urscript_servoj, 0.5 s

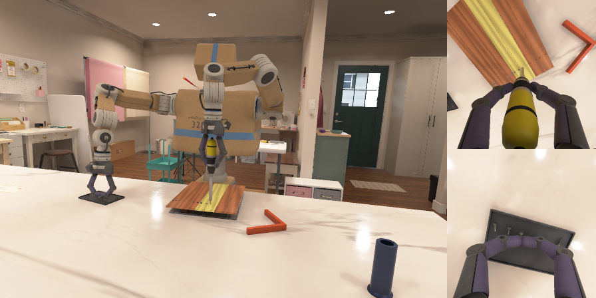R joints 103 37 -126 88 -57 5 -131, 460 -333 10, 10 0 -99, 4 -100 0, 0, tips 0 -8 129, 0 6 129. L joints 125 -3 -126 70 -66 44 46, 457 109 187, -3 -1 -100, 42 91 -2, 25, tips 0 21 145, 0 -20 146. Torso joints 423. Base. Camera 1320 360 378, -96 -24 -16, -24 97 4
servoj([1.8049, 0.6377, -2.1977, 1.5323, -0.9961, 0.0872, -2.2831]) # right
rq_move(255) # right
set_thumb([0.000, -0.008, 0.129]) # right
set_index([0.000, 0.006, 0.129]) # right
servoj([2.1771, -0.0468, -2.1922, 1.2167, -1.1552, 0.7692, 0.8053]) # left
rq_move(205) # left
set_thumb([0.000, 0.021, 0.145]) # left
set_index([0.000, -0.020, 0.146]) # left
set_torso([0.423])
set_base([0.000, 0.000, 0.0000])

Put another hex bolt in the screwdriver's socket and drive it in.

set_thumb([0.000, -0.006, 0.128]) # right
set_index([0.000, 0.003, 0.127]) # right
servoj([2.1734, -0.0541, -2.1991, 1.2013, -1.1539, 0.7753, 0.7987]) # left
rq_move(235) # left
set_thumb([0.000, -0.001, 0.135]) # left
set_index([0.000, 0.014, 0.128]) # left
